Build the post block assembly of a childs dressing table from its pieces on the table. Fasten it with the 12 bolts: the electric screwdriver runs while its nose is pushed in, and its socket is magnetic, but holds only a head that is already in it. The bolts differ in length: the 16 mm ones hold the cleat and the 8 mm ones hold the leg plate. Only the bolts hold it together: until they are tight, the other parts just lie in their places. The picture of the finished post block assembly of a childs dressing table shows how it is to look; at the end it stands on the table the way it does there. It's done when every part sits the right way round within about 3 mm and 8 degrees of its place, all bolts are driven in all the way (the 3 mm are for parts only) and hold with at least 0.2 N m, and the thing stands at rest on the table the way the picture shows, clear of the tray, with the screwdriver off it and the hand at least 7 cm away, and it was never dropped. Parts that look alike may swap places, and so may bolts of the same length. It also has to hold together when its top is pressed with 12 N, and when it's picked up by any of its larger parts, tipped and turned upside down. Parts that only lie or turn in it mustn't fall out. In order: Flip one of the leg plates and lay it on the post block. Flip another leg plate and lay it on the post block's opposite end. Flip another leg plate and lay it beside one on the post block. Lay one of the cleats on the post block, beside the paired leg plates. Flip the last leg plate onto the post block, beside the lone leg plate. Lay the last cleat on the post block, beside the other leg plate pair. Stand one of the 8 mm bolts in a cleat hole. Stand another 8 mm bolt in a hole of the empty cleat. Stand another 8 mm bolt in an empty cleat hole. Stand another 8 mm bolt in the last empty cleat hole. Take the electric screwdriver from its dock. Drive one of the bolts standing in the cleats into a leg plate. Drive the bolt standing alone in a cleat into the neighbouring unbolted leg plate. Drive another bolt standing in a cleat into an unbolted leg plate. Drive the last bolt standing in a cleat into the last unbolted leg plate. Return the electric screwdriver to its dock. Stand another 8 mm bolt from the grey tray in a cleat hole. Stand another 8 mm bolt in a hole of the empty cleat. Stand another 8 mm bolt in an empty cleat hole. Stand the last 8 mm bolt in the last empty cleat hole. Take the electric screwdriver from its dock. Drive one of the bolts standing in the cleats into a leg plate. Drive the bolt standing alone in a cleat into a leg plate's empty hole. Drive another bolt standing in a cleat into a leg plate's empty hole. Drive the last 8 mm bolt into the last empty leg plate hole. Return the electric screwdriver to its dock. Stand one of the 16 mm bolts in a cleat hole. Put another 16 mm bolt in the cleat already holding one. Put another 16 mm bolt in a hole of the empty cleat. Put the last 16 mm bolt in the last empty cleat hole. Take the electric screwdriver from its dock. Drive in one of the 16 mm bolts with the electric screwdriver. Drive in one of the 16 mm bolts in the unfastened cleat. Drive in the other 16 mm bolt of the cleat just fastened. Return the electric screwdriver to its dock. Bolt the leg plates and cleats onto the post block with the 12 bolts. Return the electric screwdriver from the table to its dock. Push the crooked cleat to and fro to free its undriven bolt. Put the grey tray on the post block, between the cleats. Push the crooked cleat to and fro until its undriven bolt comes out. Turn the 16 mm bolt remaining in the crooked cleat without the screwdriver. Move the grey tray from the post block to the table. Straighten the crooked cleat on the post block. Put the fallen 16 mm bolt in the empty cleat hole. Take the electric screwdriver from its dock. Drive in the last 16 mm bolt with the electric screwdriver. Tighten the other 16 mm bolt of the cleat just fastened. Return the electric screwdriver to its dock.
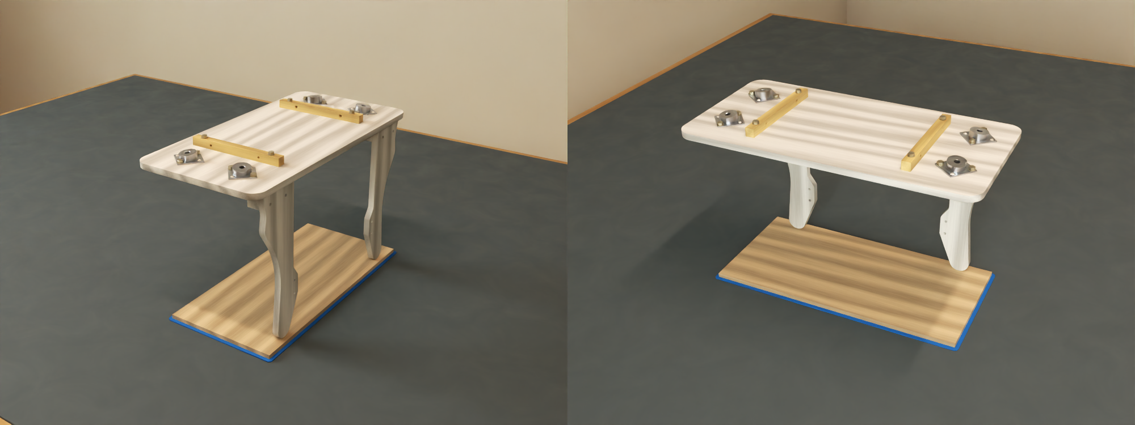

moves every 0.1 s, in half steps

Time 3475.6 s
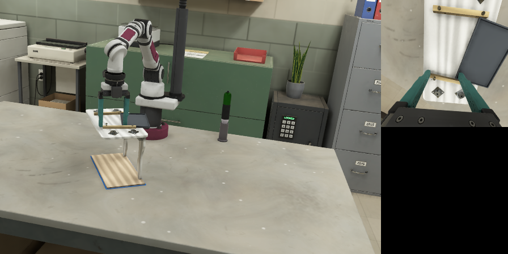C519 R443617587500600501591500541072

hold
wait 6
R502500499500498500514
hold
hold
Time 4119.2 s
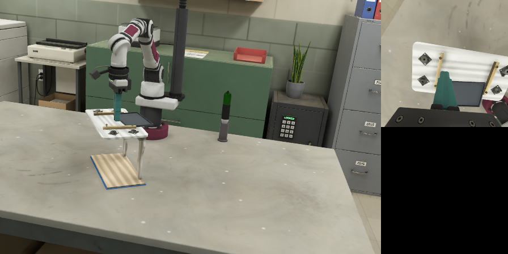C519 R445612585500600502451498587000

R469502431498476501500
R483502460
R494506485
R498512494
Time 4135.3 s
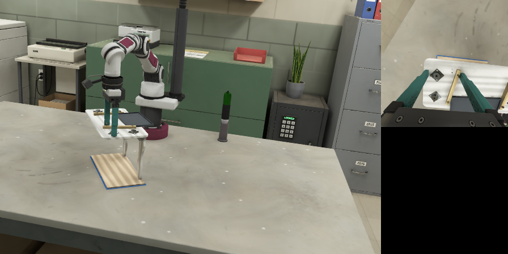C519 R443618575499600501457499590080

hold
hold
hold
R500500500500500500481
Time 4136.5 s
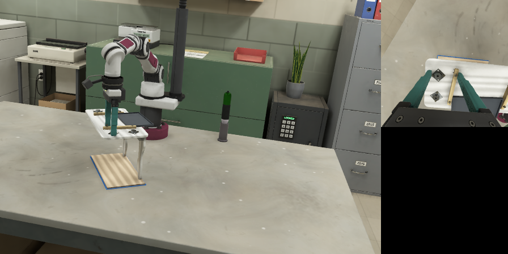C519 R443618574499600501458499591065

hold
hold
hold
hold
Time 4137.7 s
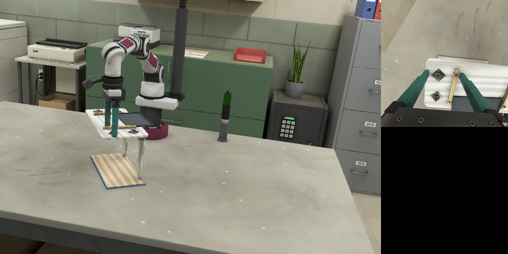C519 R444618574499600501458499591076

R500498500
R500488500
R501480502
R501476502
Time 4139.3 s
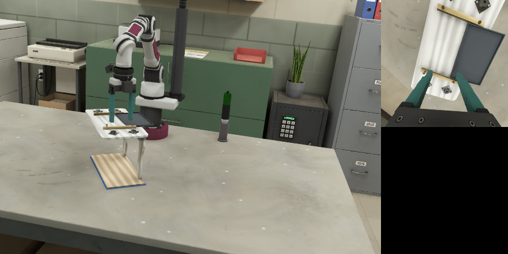C519 R450613592500600500580500559060

R536496585503522500500
R536498585503522500500
R533500585504520499500
R522500561503512498500
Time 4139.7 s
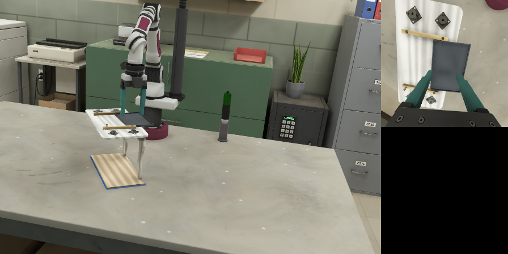C519 R456613607499600499588501548060

hold
R501506504
R500516500503500500500
R500518500
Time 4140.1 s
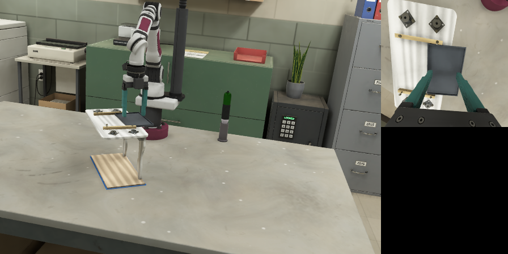C519 R458615610500600501589500546060

R500516497
R502512499
R502510499
hold
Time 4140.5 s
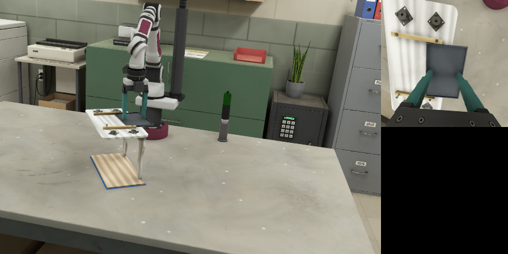C519 R458617610500600501589500546060

R500502500
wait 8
R499500498500500500520
hold
hold
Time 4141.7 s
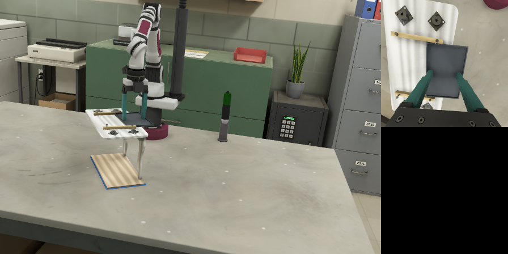C519 R458617610500600501589500546064

hold
hold
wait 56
R499500498500498500500
R498498497500496500500
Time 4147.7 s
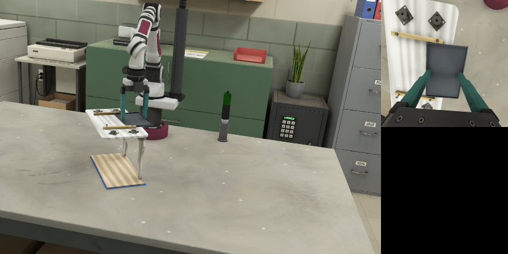C519 R458617610500600501589500546070

R496498498500494500500
R494498499500492500500
R494498499500490500500
R494498499500490500500
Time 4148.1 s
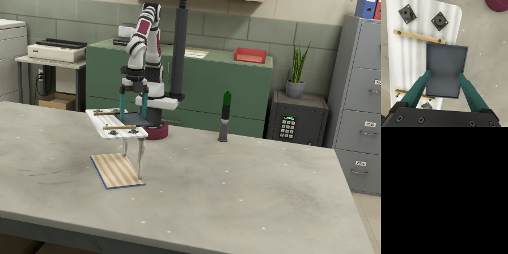C519 R457617610500600501587499549070

R494498499500490500500
hold
hold
hold
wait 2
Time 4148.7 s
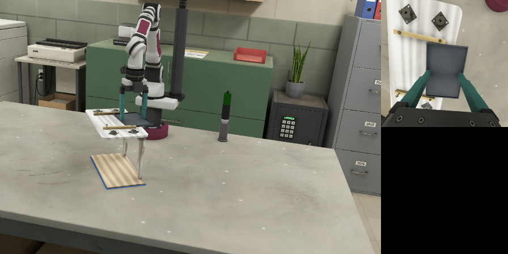C519 R457617610500600501587499550070

hold
hold
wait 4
R496500501500490500490
hold
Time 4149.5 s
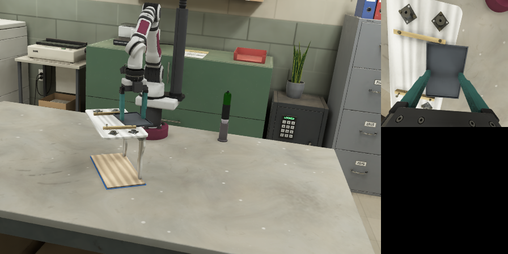C519 R457617610501600501587499550070

hold
hold
R500496500
R502488499
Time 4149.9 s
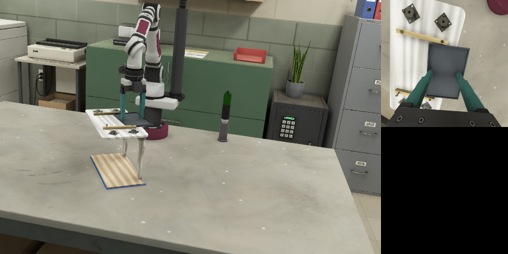C519 R456617610501600501585499553060

R500482497
R499480498500500500500
R498482501500484500500
R500490500500442500500
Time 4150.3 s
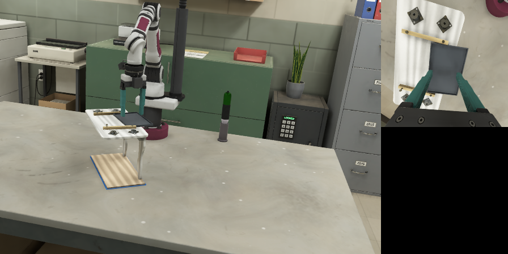C519 R456613610501600501582499557060

R500498500500404500460
R500500500500390500460
R500500500500388500460
R500500500500388500460
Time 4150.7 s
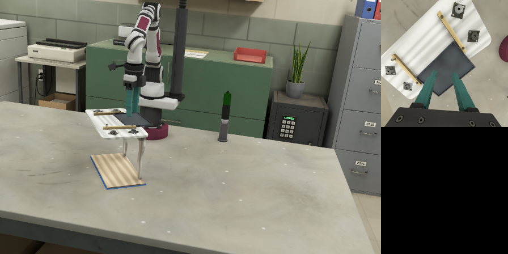C519 R456612609500600501523499597032

R494500489500400500468
R483500460497432500500
R470500433497458500500
R464498422500470500500
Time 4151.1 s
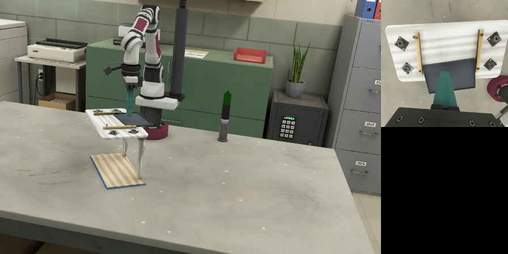C519 R453612602500600501469499595000

R462498419498472501500
R462500419498474501500
R462502419498474501500
R461502417497474500500
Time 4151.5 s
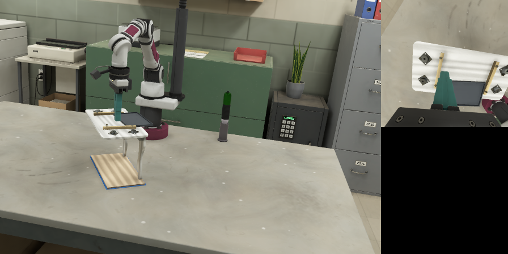C519 R446612585499600503451498587000

R468500429496476501500
R481500462
R492504486
R498514497
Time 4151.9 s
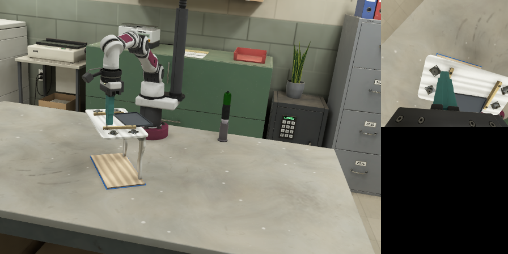C519 R442612576499600501442499582000

R500520497
R500518497
R499514498500500500500
R500510500
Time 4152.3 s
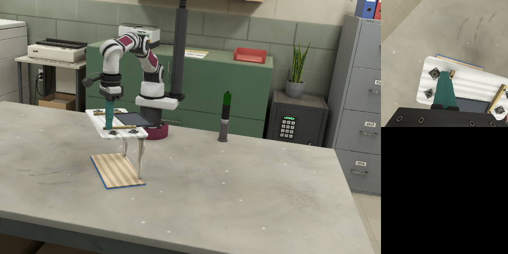C519 R442616576499600501442499582000

R500508500
hold
hold
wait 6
R500500500500500500528
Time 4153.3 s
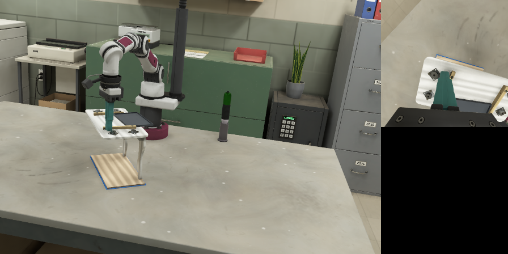C519 R442617576499600501442499582000

hold
hold
hold
R500500500
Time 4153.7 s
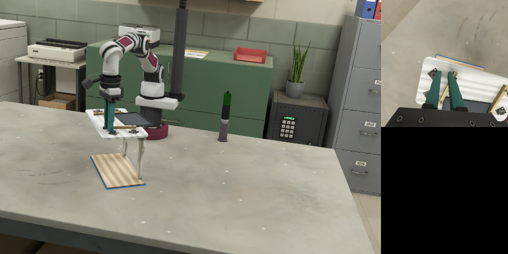C519 R442617576499600501443499582016

hold
hold
hold
hold
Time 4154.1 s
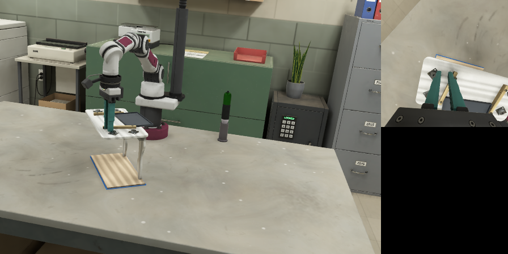C519 R442617576499600501443499582017

hold
hold
hold
hold
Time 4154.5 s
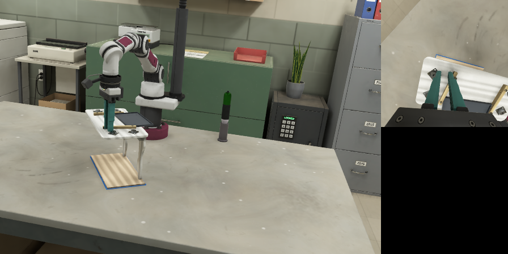C519 R442617576499600501443499582017

hold
hold
hold
hold
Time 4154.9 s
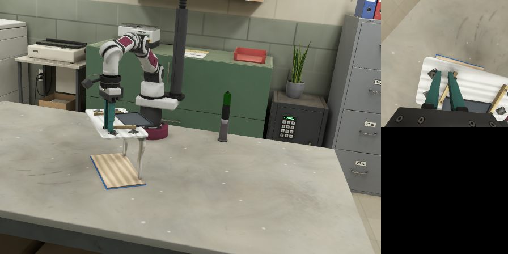C519 R442617576499600501443499582017

hold
hold
hold
hold
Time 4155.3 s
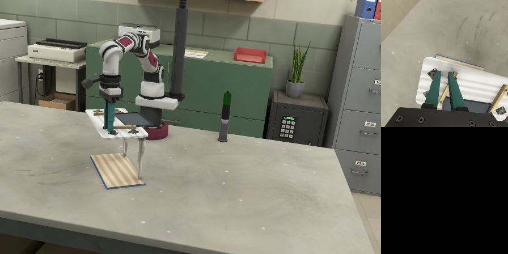C519 R442617576499600501443499582017

hold
hold
hold
hold
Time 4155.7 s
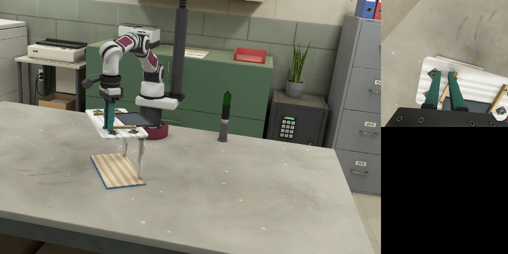C519 R442617576499600501443499582017

hold
hold
hold
hold
